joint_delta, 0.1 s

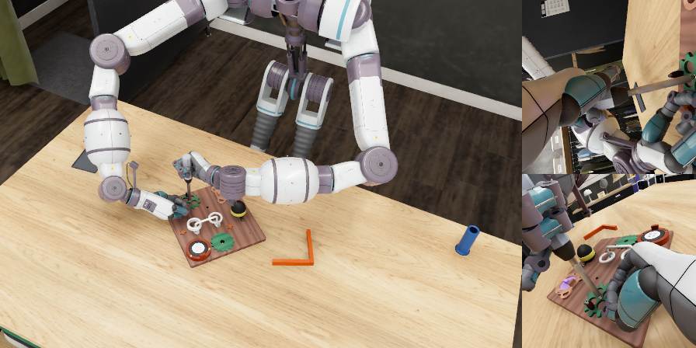R joints 89 38 -111 69 -22 65 127, 590 -116 778, -75 32 -58, 39 92 0, 0, tips 25 51 132, 28 65 135, 9 54 84. L joints 64 32 -67 99 -57 42 33, 605 -162 920, 46 -82 -34, 85 52 -11, 0, tips 84 -118 98, 31 -42 82, 7 -44 70. Torso joints 504. Base. Camera 1550 543 2149, -64 -26 -72, -43 90 5

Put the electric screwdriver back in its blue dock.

R499499500499500501499500t499500500i500499499m500500500 L502500498500499500504500t500500500i500498496m500496498 B500500500
